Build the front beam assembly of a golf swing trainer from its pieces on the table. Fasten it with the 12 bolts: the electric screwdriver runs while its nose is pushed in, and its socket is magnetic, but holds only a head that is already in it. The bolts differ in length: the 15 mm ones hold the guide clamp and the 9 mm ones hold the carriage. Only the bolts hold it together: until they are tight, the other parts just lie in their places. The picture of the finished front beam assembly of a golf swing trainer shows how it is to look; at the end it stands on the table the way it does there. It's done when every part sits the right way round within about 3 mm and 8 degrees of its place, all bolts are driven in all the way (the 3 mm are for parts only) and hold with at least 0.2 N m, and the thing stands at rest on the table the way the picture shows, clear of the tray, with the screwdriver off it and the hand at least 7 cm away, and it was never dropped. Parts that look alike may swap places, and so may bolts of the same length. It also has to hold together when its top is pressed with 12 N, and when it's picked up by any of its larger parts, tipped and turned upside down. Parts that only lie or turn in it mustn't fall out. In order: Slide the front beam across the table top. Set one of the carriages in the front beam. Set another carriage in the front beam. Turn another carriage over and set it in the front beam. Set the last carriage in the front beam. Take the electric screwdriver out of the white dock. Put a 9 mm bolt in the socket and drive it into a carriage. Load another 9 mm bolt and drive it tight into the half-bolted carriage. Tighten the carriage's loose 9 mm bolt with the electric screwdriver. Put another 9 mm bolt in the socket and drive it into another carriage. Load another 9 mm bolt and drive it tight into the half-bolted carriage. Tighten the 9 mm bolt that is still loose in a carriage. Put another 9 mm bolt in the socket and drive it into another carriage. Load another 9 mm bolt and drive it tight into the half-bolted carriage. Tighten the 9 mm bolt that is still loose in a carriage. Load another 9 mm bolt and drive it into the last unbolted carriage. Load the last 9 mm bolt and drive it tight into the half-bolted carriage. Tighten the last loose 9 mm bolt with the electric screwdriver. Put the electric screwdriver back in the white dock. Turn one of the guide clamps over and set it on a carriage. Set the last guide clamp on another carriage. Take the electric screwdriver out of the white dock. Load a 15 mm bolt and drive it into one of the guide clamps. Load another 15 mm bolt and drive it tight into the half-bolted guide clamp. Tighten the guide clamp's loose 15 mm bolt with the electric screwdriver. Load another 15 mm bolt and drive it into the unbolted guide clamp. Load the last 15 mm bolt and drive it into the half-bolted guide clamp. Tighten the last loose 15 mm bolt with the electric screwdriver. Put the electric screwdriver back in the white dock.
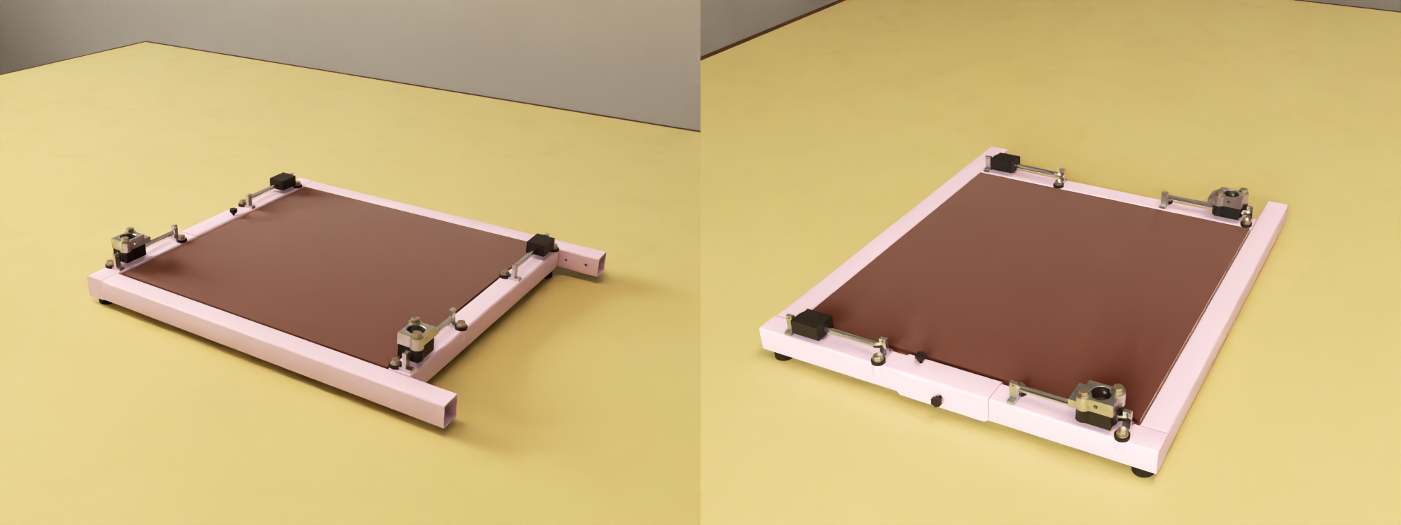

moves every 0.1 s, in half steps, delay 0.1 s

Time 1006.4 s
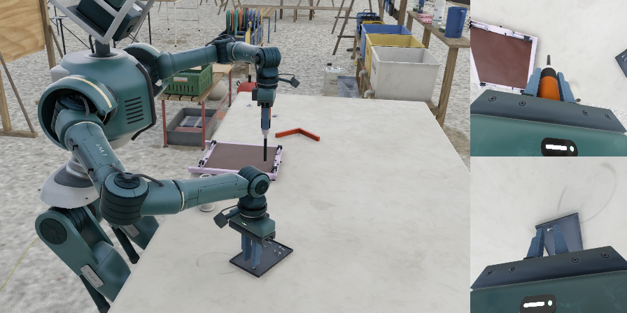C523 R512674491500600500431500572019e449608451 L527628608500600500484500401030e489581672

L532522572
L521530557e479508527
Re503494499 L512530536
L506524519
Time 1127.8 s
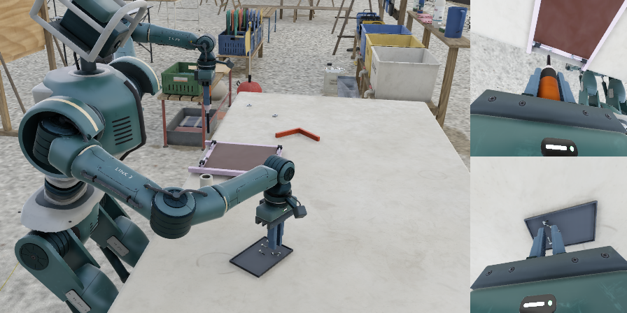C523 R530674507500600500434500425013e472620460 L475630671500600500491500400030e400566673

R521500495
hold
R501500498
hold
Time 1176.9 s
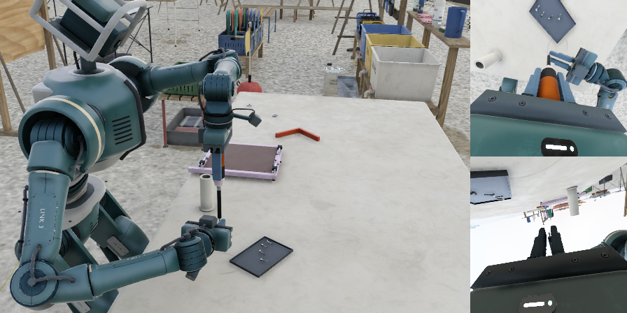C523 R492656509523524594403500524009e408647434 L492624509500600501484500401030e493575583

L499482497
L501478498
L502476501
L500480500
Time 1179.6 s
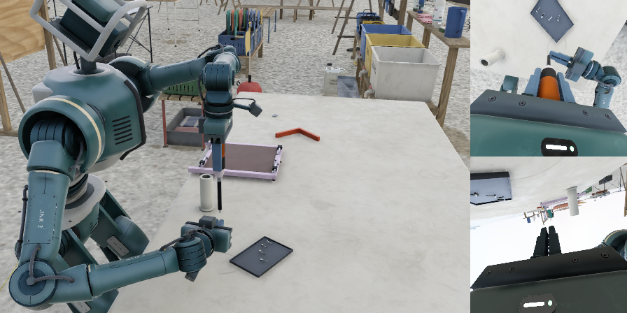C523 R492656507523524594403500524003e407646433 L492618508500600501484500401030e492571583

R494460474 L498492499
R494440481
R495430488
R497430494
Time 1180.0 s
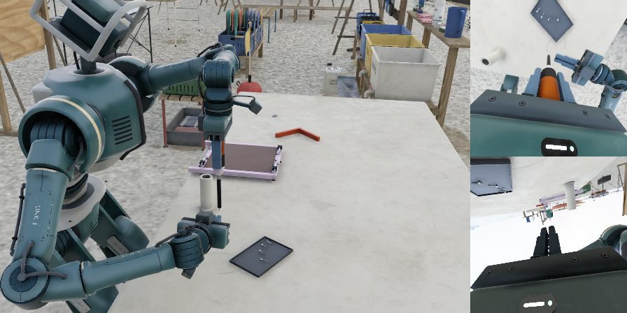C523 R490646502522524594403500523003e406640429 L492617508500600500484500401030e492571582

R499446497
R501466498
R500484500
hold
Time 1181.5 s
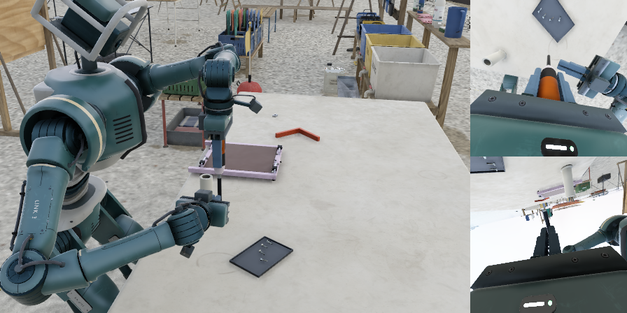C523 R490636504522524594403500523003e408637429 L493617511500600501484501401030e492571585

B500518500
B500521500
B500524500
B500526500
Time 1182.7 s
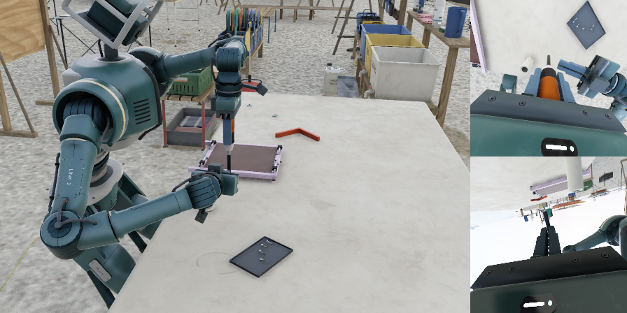C523 R496636542522524594403500523003e413637467 L498617549500600501484500401030e498571623

B500540500
B500540500
B500539500
B500538500
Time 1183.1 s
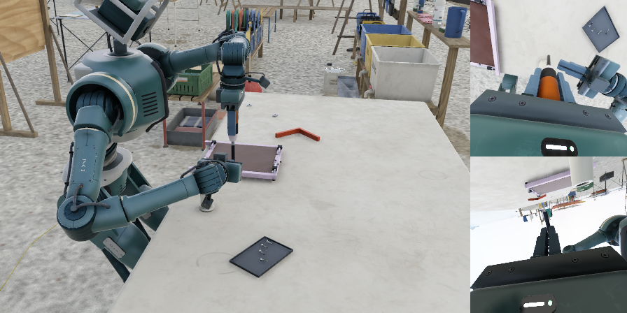C523 R498636559522524594403500523003e416637484 L501617566500600500484500401030e501571640

B500537500
B500536500
B500535500
B500533500
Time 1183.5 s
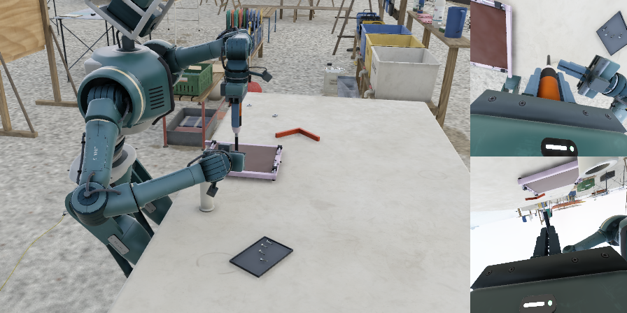C523 R501636574522524594403500523003e418637500 L503617581500600500484500401030e503571656

B500531500
B500529500
B500527500
B500524499
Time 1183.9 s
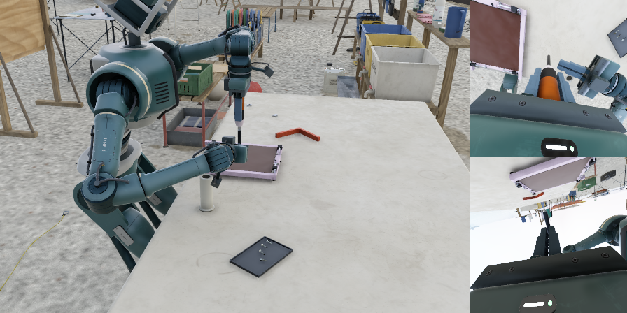C523 R503636587522524594403500523003e420637512 L505617594500600500484500401030e505571668

B500521499
B500518500
B500514500
B500511500
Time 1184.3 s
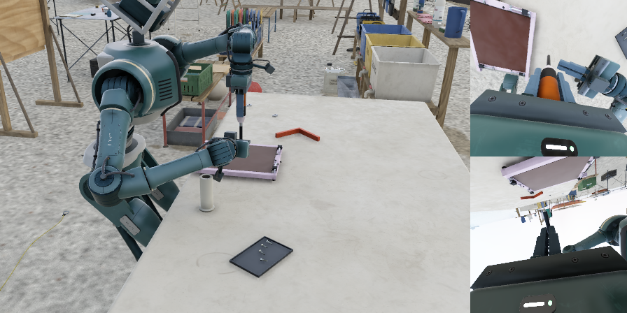C523 R504636595523524594403500523003e421637520 L506617602500600500483500401030e506571676

B500508500
B500505500
hold
hold
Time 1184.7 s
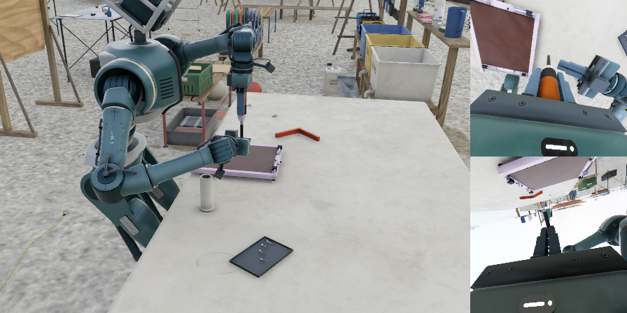C523 R504636597523524594403500523003e421637522 L506617604500600500483500401030e506571678

hold
hold
hold
hold
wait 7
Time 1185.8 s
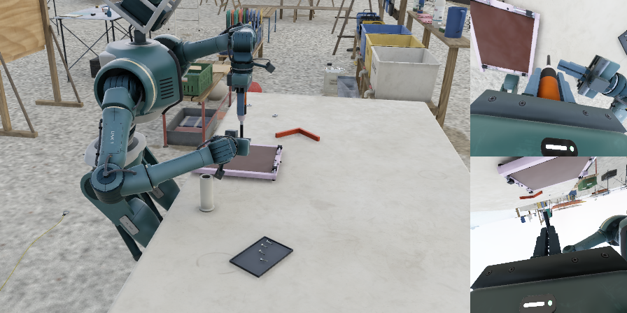C523 R504636597523524594403500523003e421637522 L506617604500600500483500401030e506571678

hold
R500500496498500499500 L496500503
R503502486493500501500 L489502508
R507506470486500501500 L478506515
R511508451477498501500 L463512526
R514510432470496502500 L450518537
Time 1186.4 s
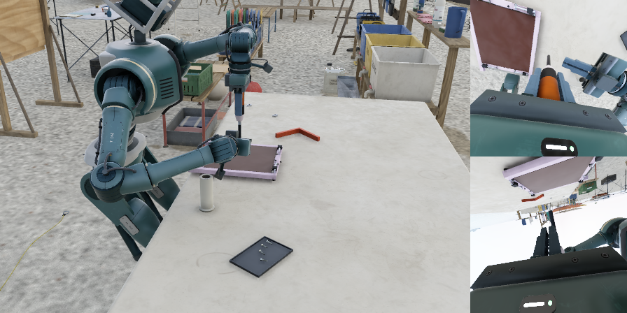C523 R505637592522531592403501523003e422633520 L503618606500600500483500401030e507571681

R520512413461496501500 L437524545
R524514401455496503500 L427528551
R524516401454496505500 L424528557
R519516406454496505500 L425528559
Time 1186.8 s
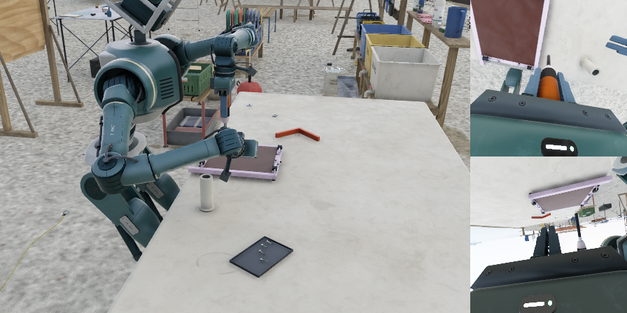C523 R509640573519557580402505519003e428624516 L489623616500600500483500401030e509572689

R508514413455494503500 L429530555
R489512424455494503500 L436534547
R465512434456494506500 L443534538
R441512441456492506500 L453532532500498500500
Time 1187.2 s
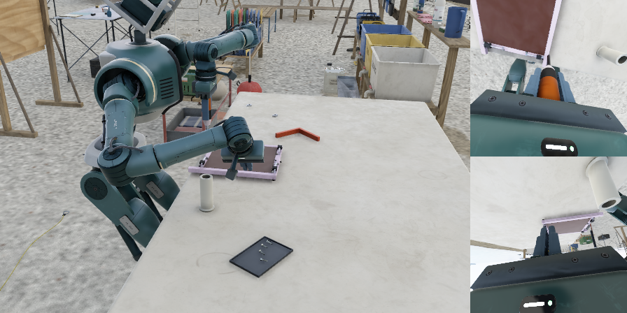C523 R509643556514581558401508513003e429617513 L474631627500600500483500401030e510573693

R421512448456492506500 L470530522
R409510453455492508500 L483526514
R407506454454492509500 L493516505
R412504457457492508500 L497506501
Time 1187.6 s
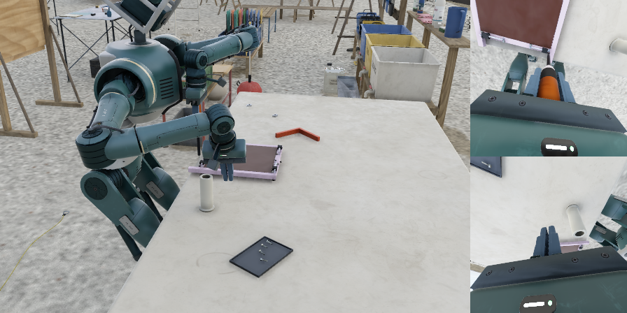C523 R492645545507596529400506505003e414598510 L468637631500600500484500401030e511575693

R421504462462492507500
R434504471471494507500
R454502480481496506500
R474500488489498503500
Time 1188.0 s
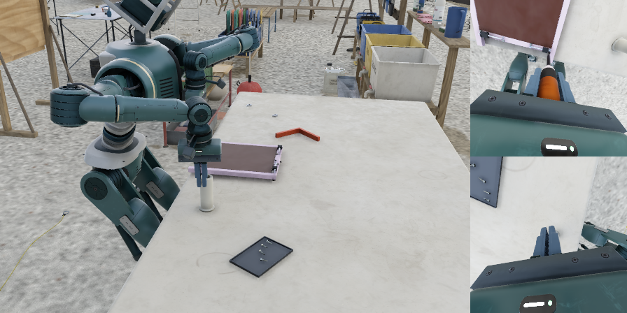C523 R476646537501600503400501499003e405578513 L468637631500600500484500401030e511575693

R489500494495498502500
hold
hold
hold
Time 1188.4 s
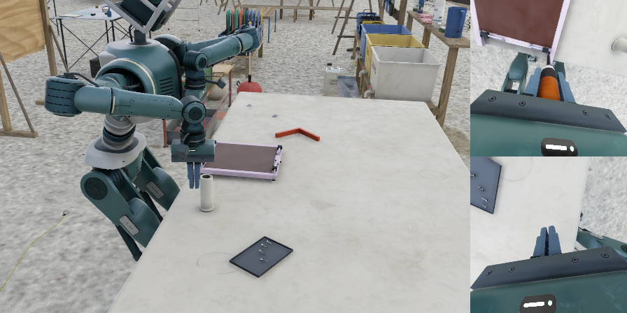C523 R474646536500600500400500498003e404576513 L468637631500600500484500401030e511575693

hold
hold
hold
hold
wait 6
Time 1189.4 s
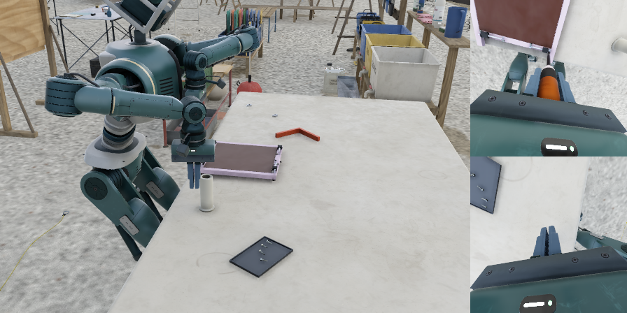C523 R474646536500600500400500498003e404576513 L468637631500600500484500401030e511575693

hold
hold
hold
hold
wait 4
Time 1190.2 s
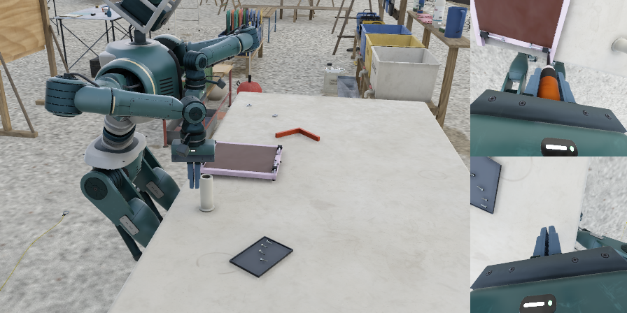C523 R474646536500600500400500498003e404576513 L468637631500600500484500401030e511575693

hold
hold
hold
hold
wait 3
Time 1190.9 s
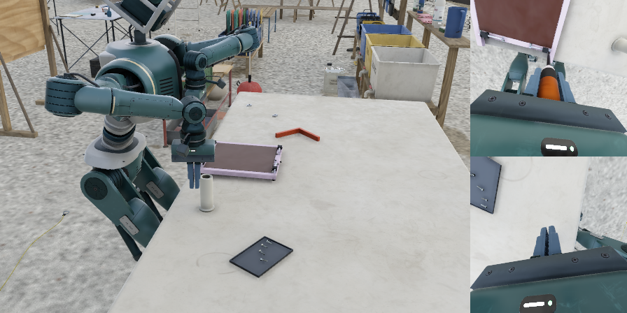C523 R474646536500600500400500498003e404576513 L468637631500600500484500401030e511575693

hold
hold
hold
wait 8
L500500500
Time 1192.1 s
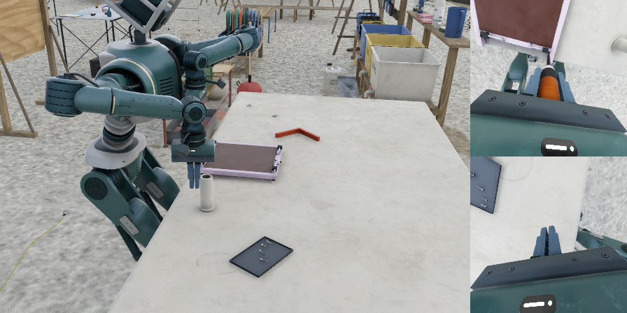C523 R474646536500600500400500498003e404576513 L468637631500600500484500401030e511575693

L500504500
L503508499
L504514497
L505516498
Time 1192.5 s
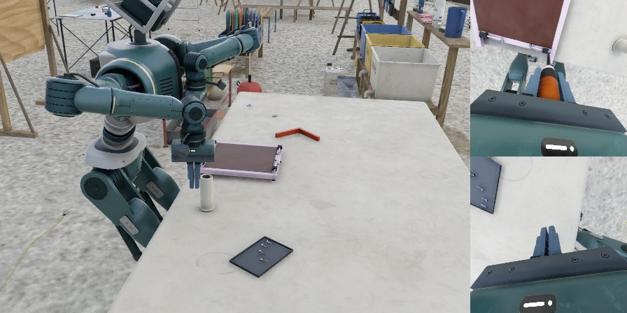C523 R474646536500600500400500498003e404576513 L469639631500600500484500401030e511576693

L504516500
L504514500
L502508501
L500502500
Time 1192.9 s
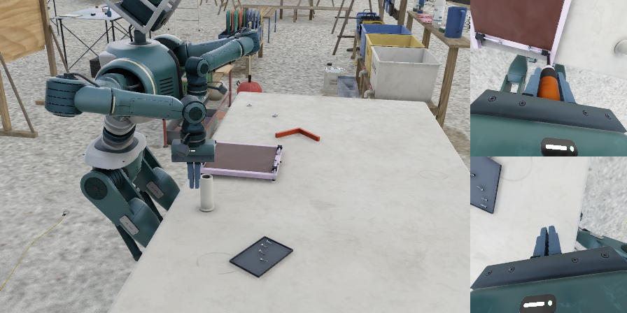C523 R474646536500600500400500498003e404576513 L470642631500600500484500401030e511578693

hold
L500500500
hold
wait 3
L498502499
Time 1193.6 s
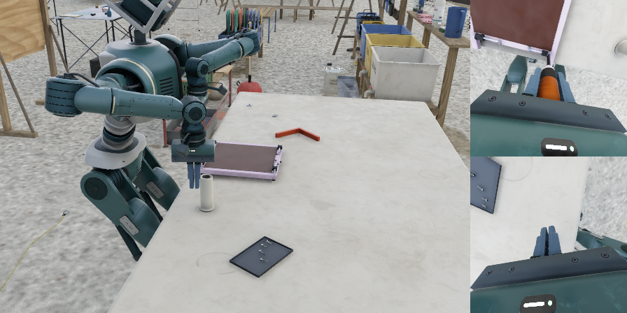C523 R474646536500600500400500498003e404576513 L470643631500600500484500401030e511578693

L498506499
hold
L500498500
L500498500
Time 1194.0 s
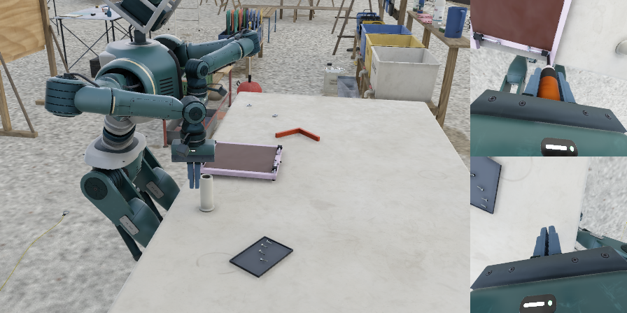C523 R474646536500600500400500498003e404576513 L469644631500600500484500401030e511579692

hold
L500502500
hold
hold
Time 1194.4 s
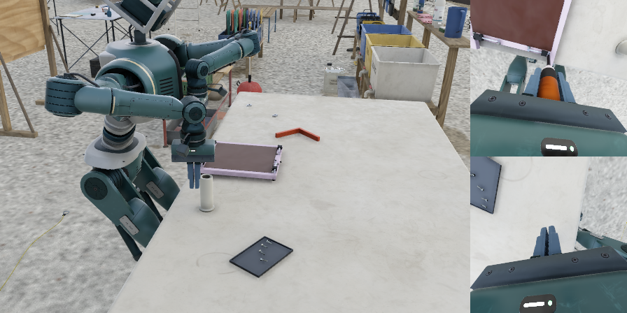C523 R474646536500600500400500498003e404576513 L469644631500600500484500401030e511579692

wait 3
Le502510501
hold
L499500502
L499502502
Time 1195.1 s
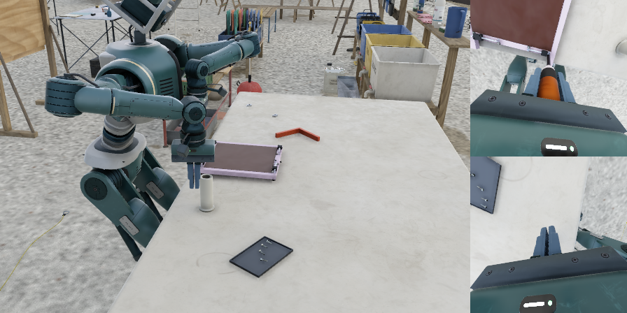C523 R474646536500600500400500498003e404576513 L469644631500600500484500401030e512580693

hold
hold
L500500500
hold
L497502501
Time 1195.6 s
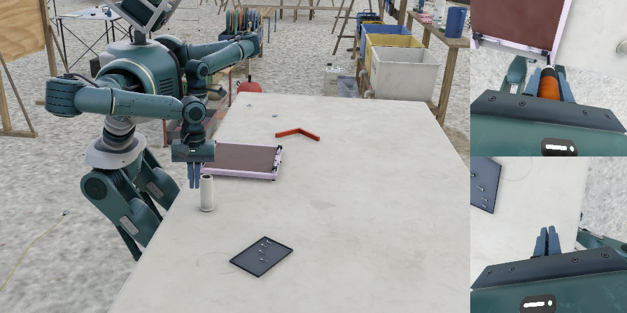C523 R474646536500600500400500498003e404576513 L469645631500600500484500401030e512580693

hold
hold
L503498499
L503500499
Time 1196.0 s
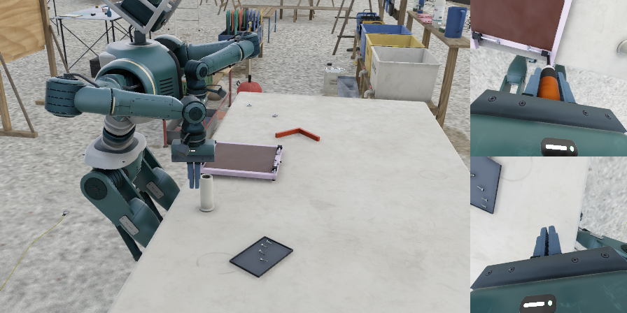C523 R474646536500600500400500498003e404576513 L469645631500600500484500401030e512580692

hold
L499500502
L499500502
L497500501
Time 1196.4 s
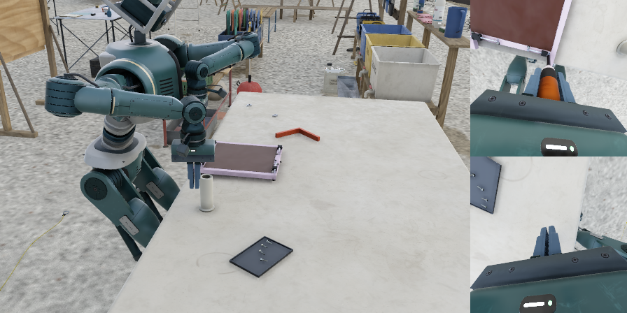C523 R474646536500600500400500498003e404576513 L469645631500600499484500401030e512581693

hold
L500502500
L501502498501502503500
L503502499
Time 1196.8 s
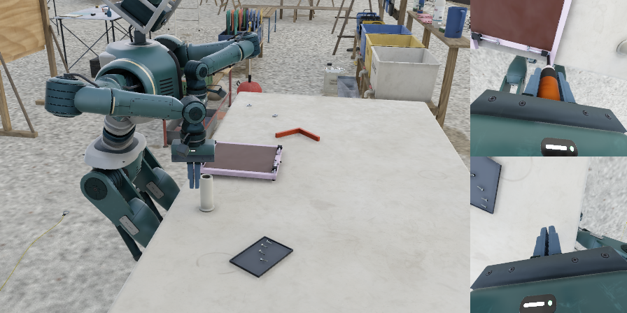C523 R474646536500600500400500498003e404576513 L469645631500600500484500401030e512581692

L503500499
L502500501
L501500503
hold
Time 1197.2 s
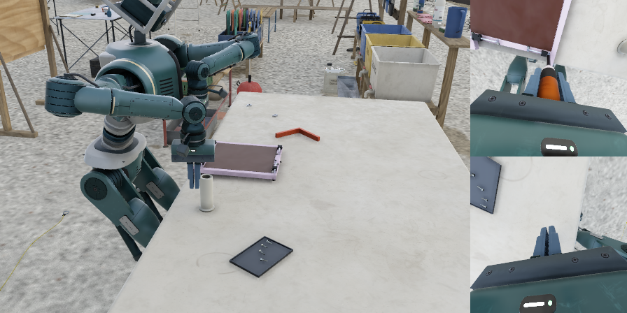C523 R474646536500600500400500498003e404576513 L469645631499600500483500401030e512581693

L501502498
hold
hold
hold
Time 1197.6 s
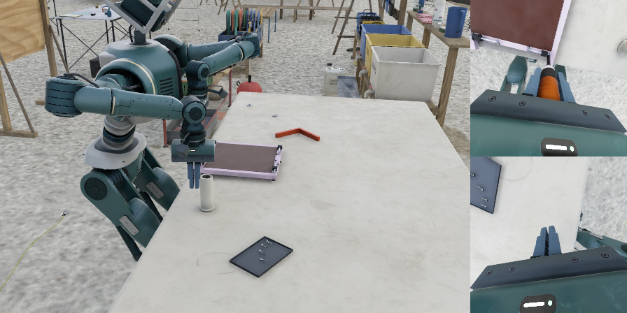C523 R474646536500600500400500498003e404576513 L469645631499600500483500401030e512581693

hold
Le504520500
hold
L500500500
L496500503
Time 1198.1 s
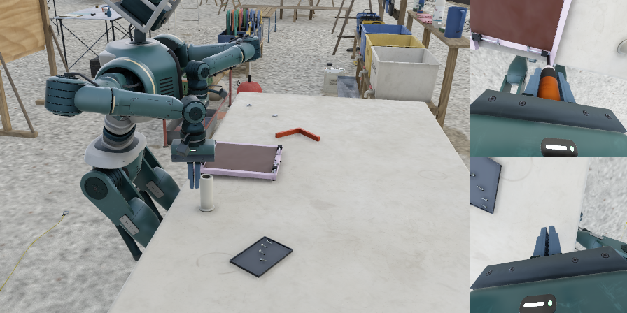C523 R474646536500600500400500498003e404576513 L469645631499600500484500401030e512583693

L495500502
hold
hold
hold
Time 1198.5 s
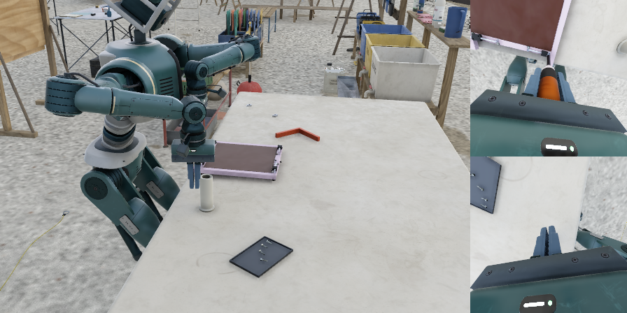C523 R474646536500600500400500498003e404576513 L469645631500600500483500401030e512583692

hold
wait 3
L499504502
L500510500
L503512499
